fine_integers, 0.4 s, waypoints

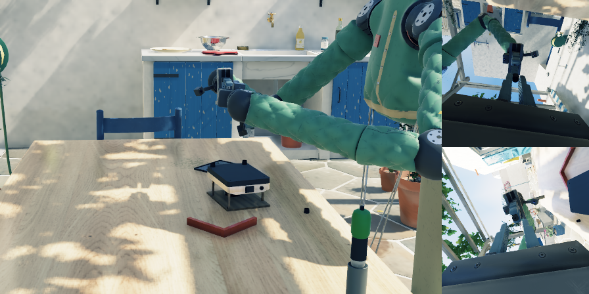R 671 98 310, 1 100 0, -3 0 -100, 29. L 672 165 310, 0 -100 0, 99 0 10, 14. Camera 952 1983 593, -13 -96 -24, -99 13 2
67141,9799,30963,-15677,306,219,2896,67209,16469,30980,12592,11319,-11352,1386

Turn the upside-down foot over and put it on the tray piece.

67194,1958,27744,-20344,321,181,2896,67793,20233,25140,16130,14480,-8912,1127
